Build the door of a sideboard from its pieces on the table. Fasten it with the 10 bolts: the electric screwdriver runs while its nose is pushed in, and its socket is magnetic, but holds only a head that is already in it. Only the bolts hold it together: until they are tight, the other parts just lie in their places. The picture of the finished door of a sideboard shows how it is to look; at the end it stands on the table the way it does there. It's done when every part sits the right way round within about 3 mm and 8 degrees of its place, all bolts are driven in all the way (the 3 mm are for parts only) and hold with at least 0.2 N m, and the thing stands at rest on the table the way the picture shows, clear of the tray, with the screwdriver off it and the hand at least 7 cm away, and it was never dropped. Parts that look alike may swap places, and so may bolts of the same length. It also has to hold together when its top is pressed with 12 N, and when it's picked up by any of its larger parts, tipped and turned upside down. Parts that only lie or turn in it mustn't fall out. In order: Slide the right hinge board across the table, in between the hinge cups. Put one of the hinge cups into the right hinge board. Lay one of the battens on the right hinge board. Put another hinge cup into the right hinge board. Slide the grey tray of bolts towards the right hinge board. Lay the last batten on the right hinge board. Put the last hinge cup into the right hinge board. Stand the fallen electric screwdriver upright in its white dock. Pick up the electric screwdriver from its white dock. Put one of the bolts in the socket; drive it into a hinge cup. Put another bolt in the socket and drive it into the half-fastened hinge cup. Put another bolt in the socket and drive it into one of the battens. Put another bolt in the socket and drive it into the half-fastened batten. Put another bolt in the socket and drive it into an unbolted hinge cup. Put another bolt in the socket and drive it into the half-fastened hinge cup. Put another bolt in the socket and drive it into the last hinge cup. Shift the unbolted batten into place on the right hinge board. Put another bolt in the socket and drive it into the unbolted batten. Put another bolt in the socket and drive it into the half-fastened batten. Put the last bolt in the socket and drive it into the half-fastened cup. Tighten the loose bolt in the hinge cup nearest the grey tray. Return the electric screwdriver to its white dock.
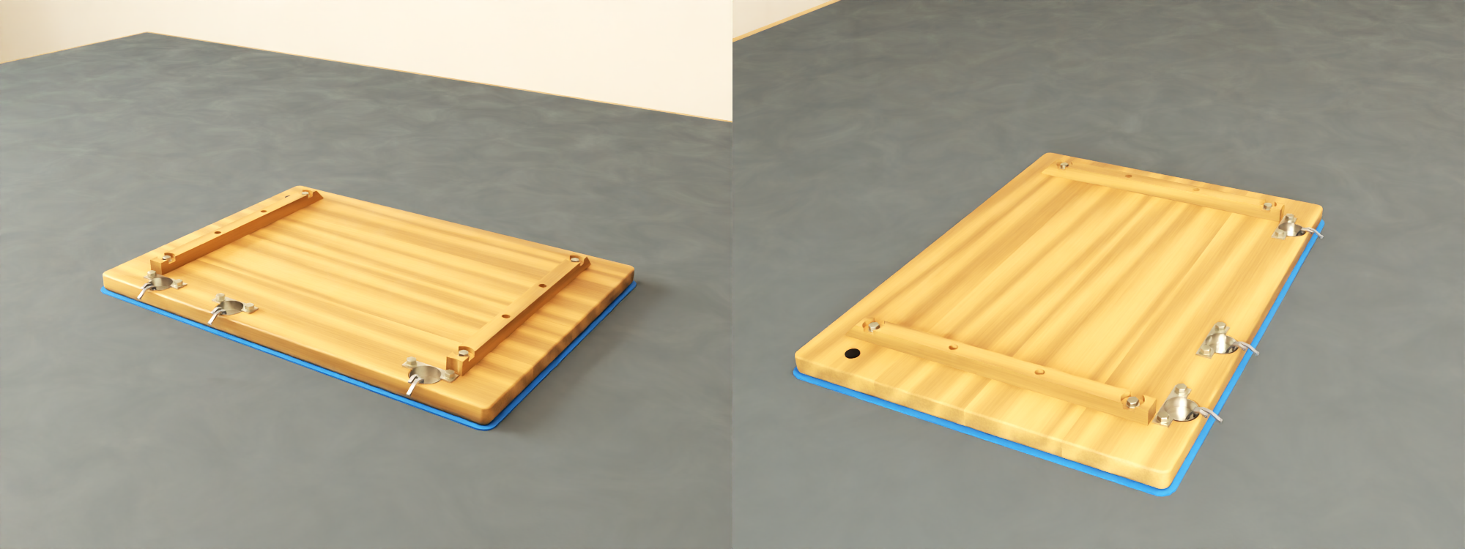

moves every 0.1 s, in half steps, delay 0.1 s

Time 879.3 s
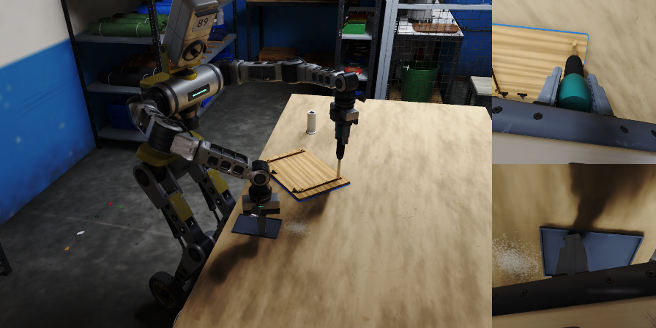C531 R508722515502600499400502497000e442637520 L582681586500600500534500406036e545636647

hold
R494516500500500503514
R494516500500500503513
hold
L501514498
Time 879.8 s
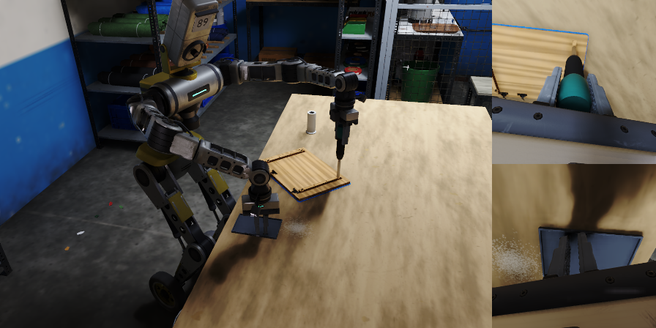C531 R508722514501600499400501497013e442637520 L582681586500600499534500406036e545636648

hold
hold
L500514500
R496512502
R497510503
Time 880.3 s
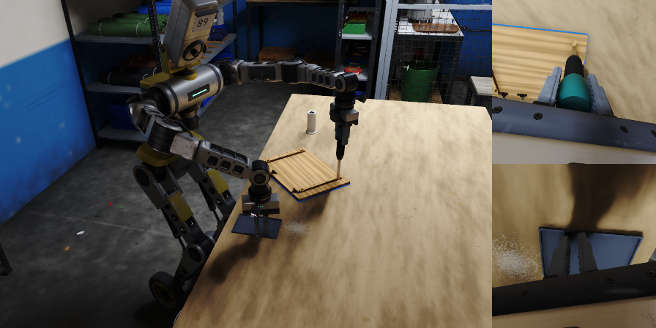C531 R508722514501600499400501497013e442637520 L582681586500600500534500406036e545636647

R499502502
R499492502502500501512
R500482500502500501500
R500478500502500501505 L500514500
R501484498
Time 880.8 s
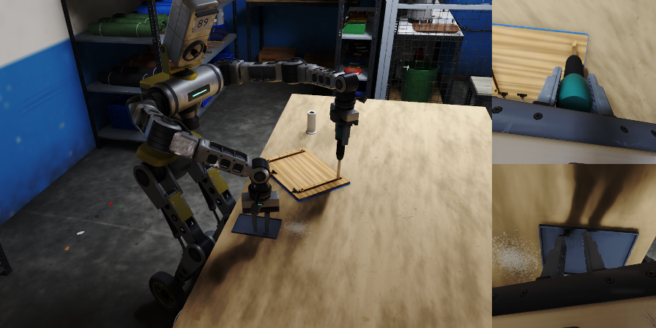C531 R507719515500600500400500497030e441636520 L582682586499600500534500406036e545636647

R501492498 L500512500
hold
R500500500
L500514500
hold
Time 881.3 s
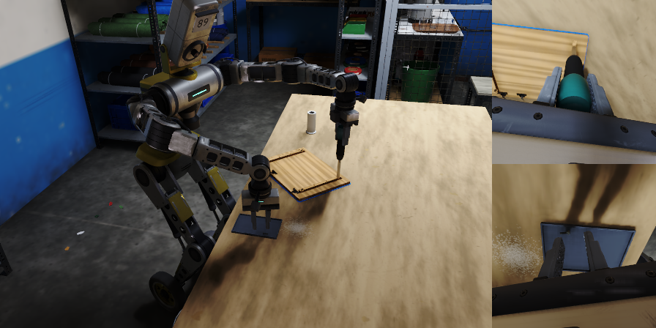C531 R507717515500600500400500497030e441635520 L582682586499600500535500406036e545636647

hold
hold
hold
hold
hold
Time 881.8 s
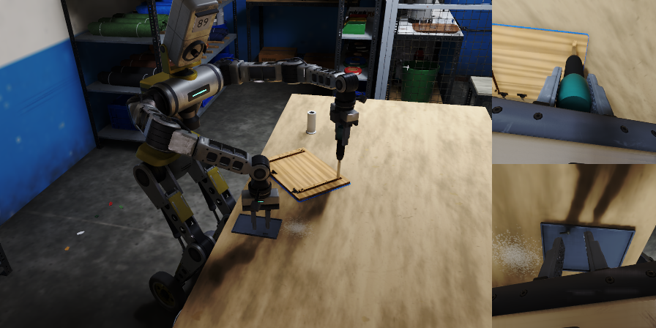C531 R507717515500600500400500497030e441635520 L582682586499600500534500406036e545636647

hold
hold
hold
hold
hold
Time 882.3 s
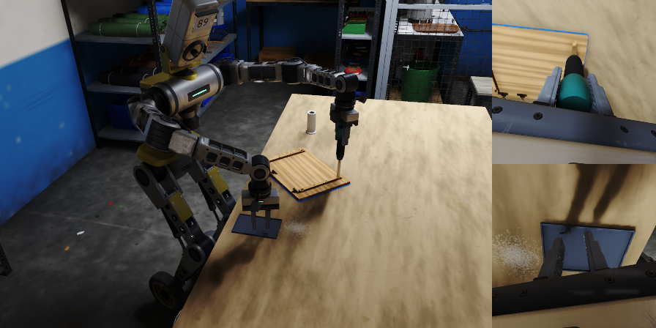C531 R507717515500600500400500497030e441635520 L582682586499600500534500406036e545636647

hold
hold
hold
hold
hold
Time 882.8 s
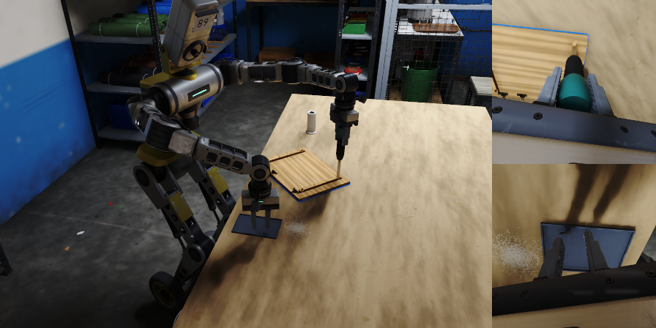C531 R507717515500600500400500497030e441635520 L582682586499600500534500406036e545636647

hold
hold
hold
hold
hold
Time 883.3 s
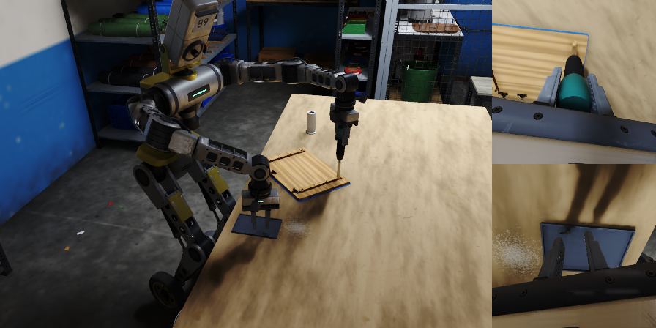C531 R507717515500600500400500497030e441635520 L582682586499600500534500406036e545636647

hold
hold
R500498500500502500500
R500492503500504500514
R499484507500506500500
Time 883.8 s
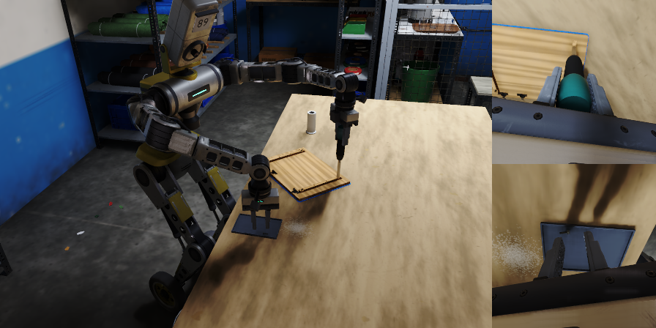C531 R507716515500600500400500498032e440635520 L582682586499600500534500406036e545636647

R498476511500508500528
R497468516500512500500
R497462519500516500520
R497456521502518501500
R496452523502520501516
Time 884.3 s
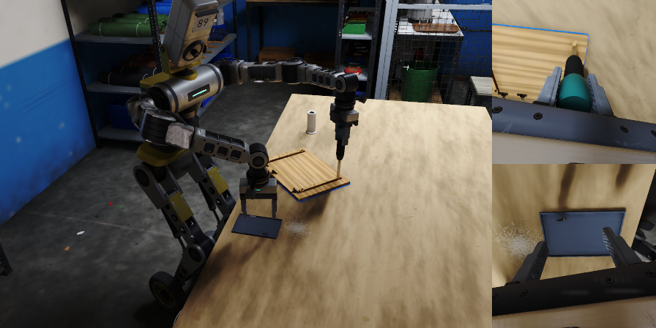C531 R506708519501600500400501509080e438630520 L582682586499600500534500406036e545636647

R496452523500518500500
R497456521500516500514
R498464517502514501500e496474507
R499472513502512501500
R499482510500508500500
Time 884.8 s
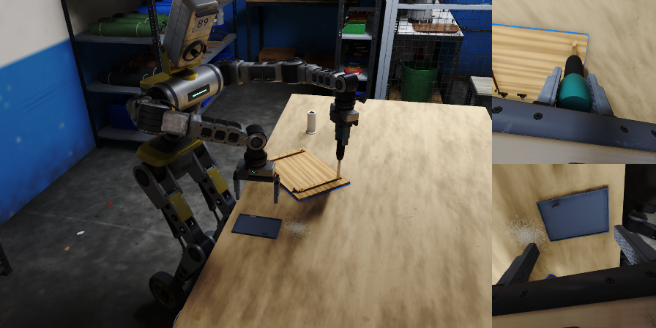C531 R505696525500600500403500526110e435622521 L582682586499600500534500406036e545637647

R499490507500504500500
R500496503
hold
hold
hold
hold
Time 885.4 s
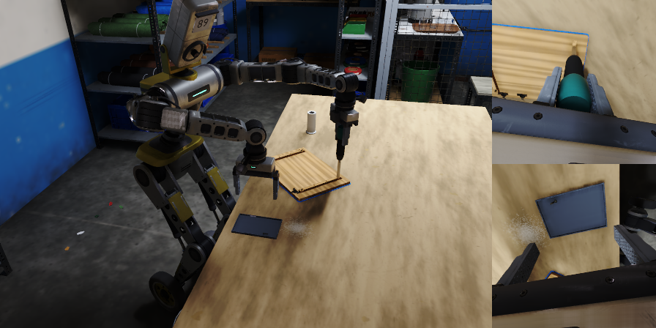C531 R505694526500600500404500527110e435621521 L582682586499600500534500406036e545637647

hold
hold
hold
hold
hold
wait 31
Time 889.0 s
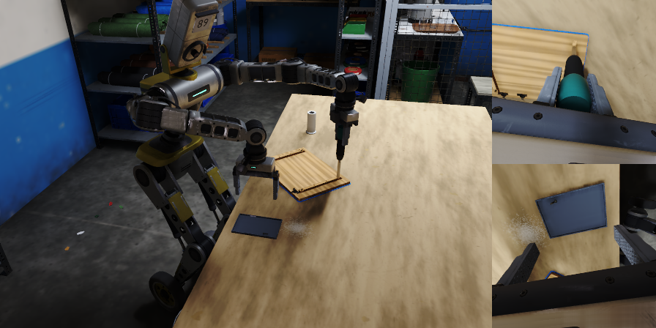C531 R505694526500600500404500527110e435621521 L582682586499600500534500406036e545637647

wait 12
R501500498
R503502497
R504504495500496500486
R505508491500494500500
R508512488500492500471
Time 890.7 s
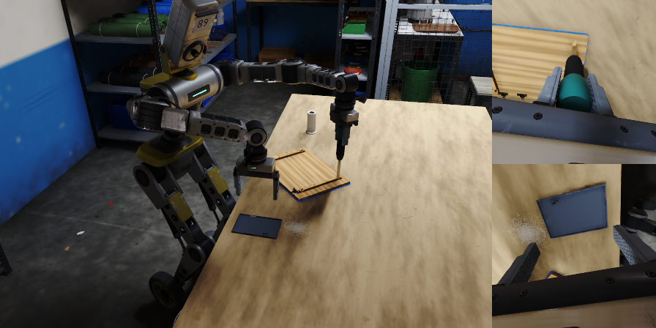C531 R505695525500600500403500526096e435621521 L582682586499600500534500406036e545637647

R512518484500488500500
R513524479500484500480
R513534477500482500500
R514542475500482500484
R514548475500484500500
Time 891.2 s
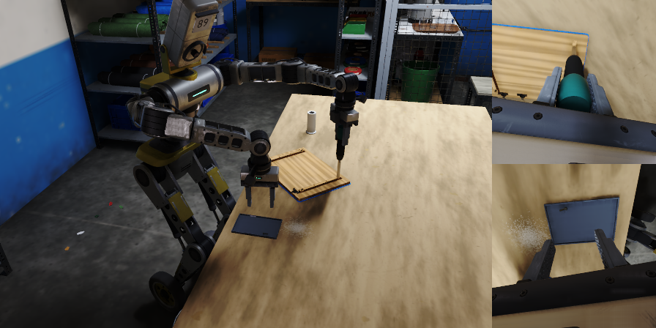C531 R508701520500600500401500512045e438626521 L582682586499600500534500406036e545637647

R513550479500486500487
R509548484500488500500
R506544487500490500500
R505536491
R504528495500498500500
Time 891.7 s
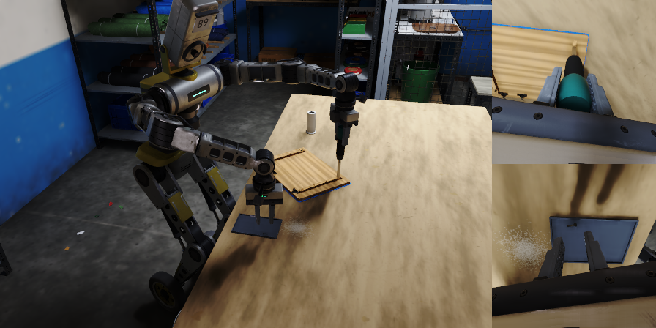C531 R511714515500600501400500501030e443634521 L582682586499600500534500406036e545637647

R503518497
R501510498
R500506500
hold
hold
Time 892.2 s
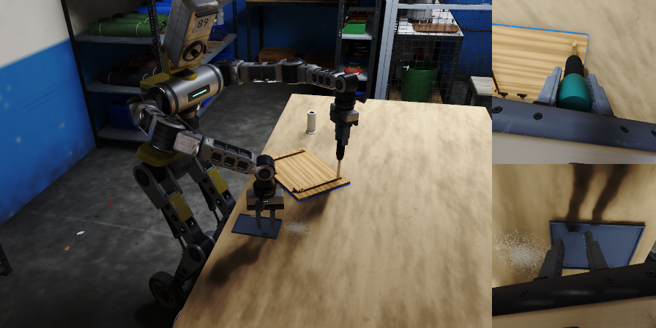C531 R511717515500600500400500500030e444637521 L582682586499600500534500406036e545637647

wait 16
R501508498
R501514498499500502492
R502520501
R502524501
R503522500
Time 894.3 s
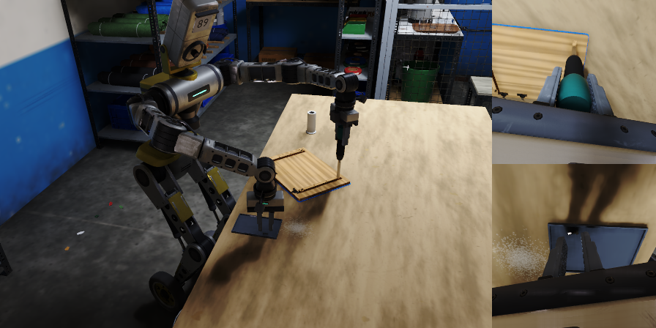C531 R511720515500600500400500500022e445638521 L582682586499600500534500406036e545637647

R503516500
R502508501
R500504500
hold
R501502498500502500487
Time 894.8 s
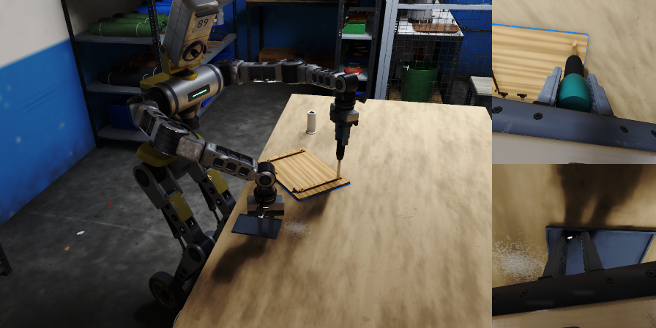C531 R511723515500600500400500500022e445640522 L582682586499600500534500406036e545637647

hold
hold
hold
R500502500500500500492
R500502500500500500492
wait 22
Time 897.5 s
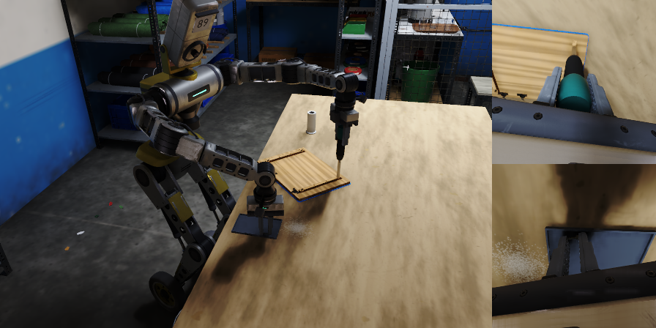C531 R511723515500600500400500501015e445640521 L582682586499600500534500406036e545637647

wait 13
R500498500
R502494501e502488501
R503490500500504500500
R503488503500510500500
R502490504500518500500
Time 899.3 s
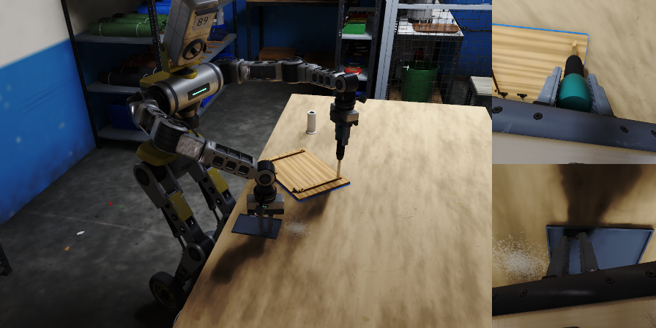C531 R511722515500600500400500503015e445638522 L582682586499600500534500406036e545636647

R503494505500528500500
R505498507500534500500
R503500508500536500500
R503502508500532500500
R503504505500528500500
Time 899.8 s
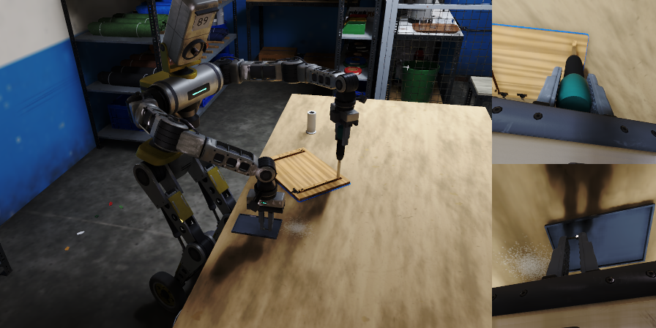C531 R512720517500600500404500529015e446637522 L582682586499600500534500406036e545636647

R503506503500520500500
R502510501500510500500
R502512501
R500512500
R501510498
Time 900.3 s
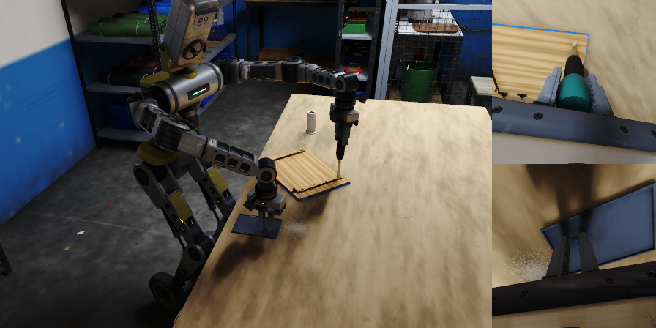C531 R512722518500600500410500543015e447638522 L582682586499600500534500406036e545636647

R501506498500500500509
hold
R502500501500500500515
R501500498500500500508
hold
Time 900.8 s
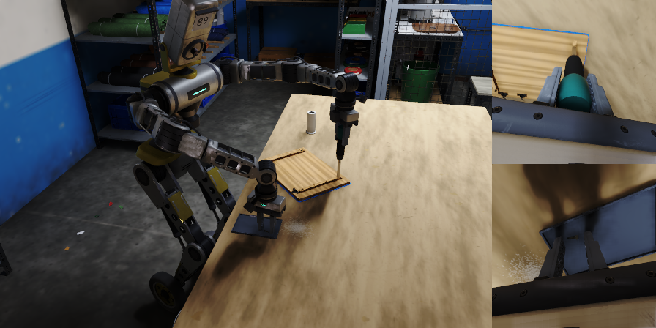C531 R512723518500600500410500543030e447638522 L582682586499600500534500406036e545636647

hold
hold
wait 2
R502498501
R502494501
R502488501500498500500
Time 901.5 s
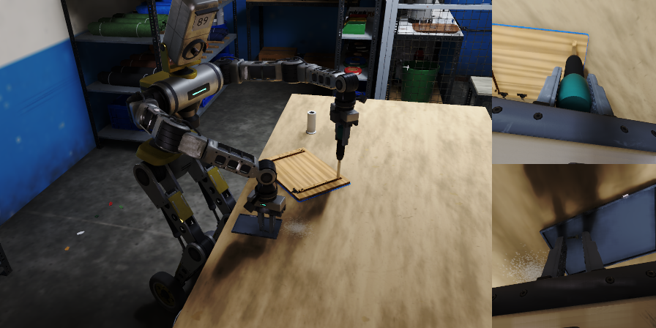C531 R512723518500600500410500543024e447638522 L582682586499600500534500406036e545636647

R500482500500496500500
R501480498502484501500
R503484497502470501500
R501492496500458500500
R501496496500448500506
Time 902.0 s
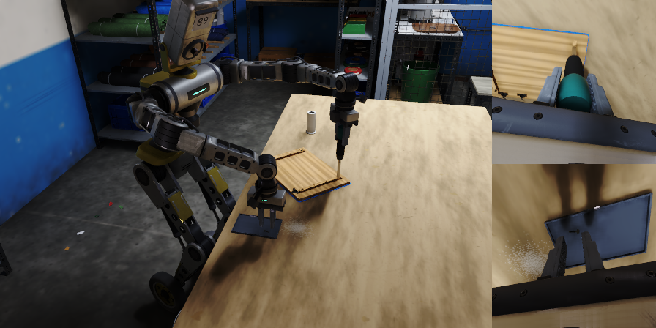C531 R512718518500600500404500528024e446636522 L582682586499600500534500406036e545636647

R503500497500442500500
R503500497500442500500e502500501
R501500498500442500500
R503500497500442500500
R503500497500442500500
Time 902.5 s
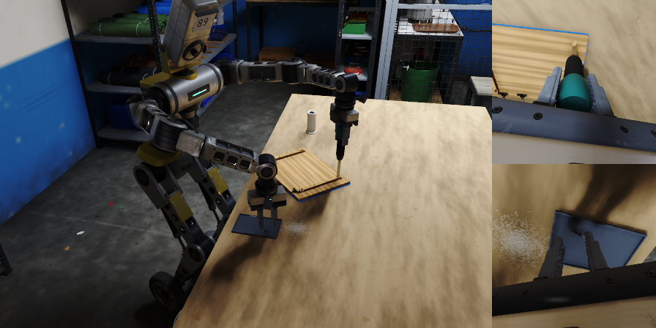C531 R513718517500600500404500474030e445637522 L582682586499600500534500406036e545636647

R503500497500442500500
R503500497500442500500
R501502496499442502500
R503500497499444502500
R503500497500446500500
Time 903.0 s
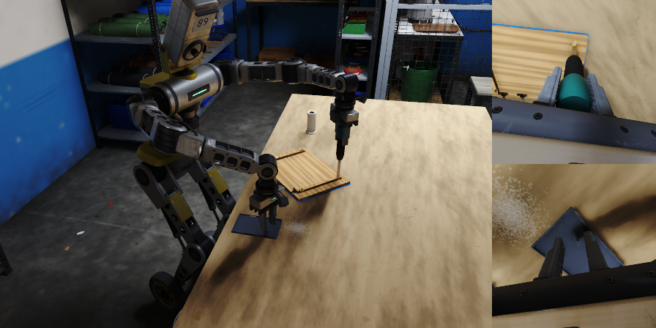C531 R513718516500600499432500427030e445639521 L582682586499600500534500406036e545636647

R501500498500456500500
R501500498500470500500
R501500498502484501500
R501502498
R502502501500498500500
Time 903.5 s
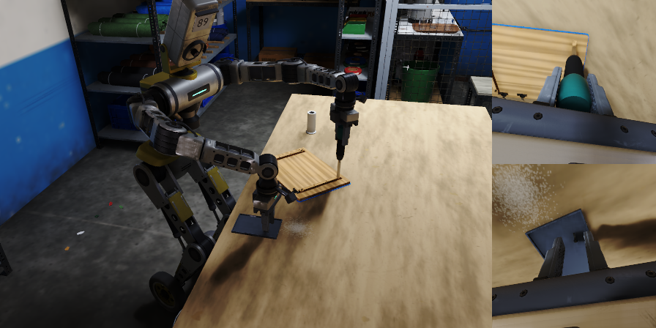C531 R513717516500600500456500410030e445640521 L582682586499600500534500406036e545636647

hold
hold
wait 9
R501502498500500500493
R501504498
R500510500500502500480
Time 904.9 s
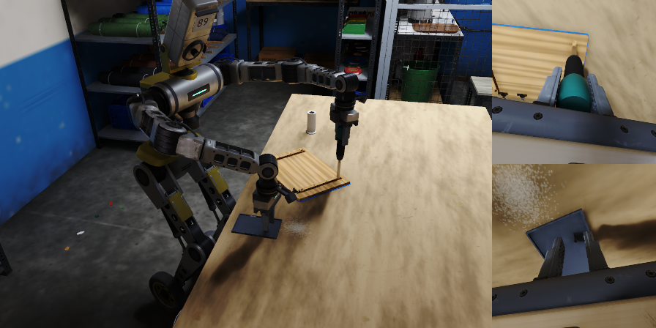C531 R513717516500600500457500410023e445640521 L582682586499600500534500406036e545636647

R500518500
R500524500e507504504
R501522498
R501516498
R500512500 L500512500
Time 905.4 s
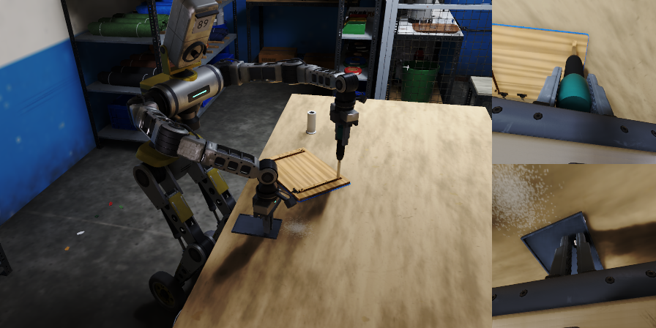C531 R513722516500600500456500410009e446641522 L582682586499600500534500406036e545637647

R500510500
hold
hold
R501502498500500500491
hold
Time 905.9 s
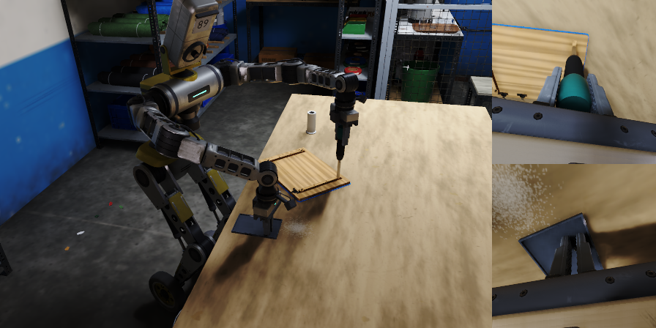C531 R513723516500600500456500410009e446642522 L582682586500600500534500406036e545637647

hold
hold
hold
hold
hold
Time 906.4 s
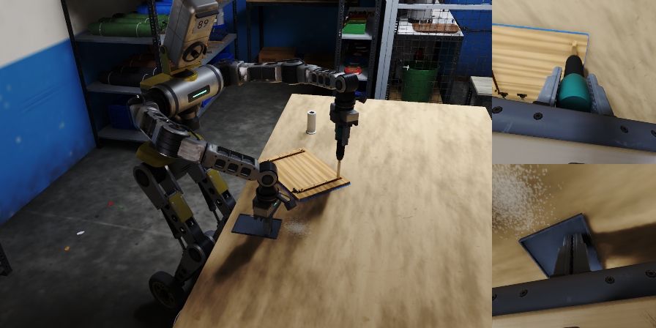C531 R513723516500600500456500410002e446642522 L582682586500600500534500406036e545637647

hold
hold
hold
hold
hold
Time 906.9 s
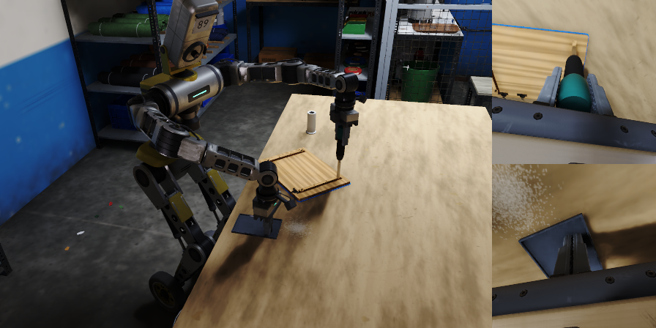C531 R513723516500600500456500410002e446642522 L582682586500600500534500406036e545637647

hold
hold
hold
hold
hold
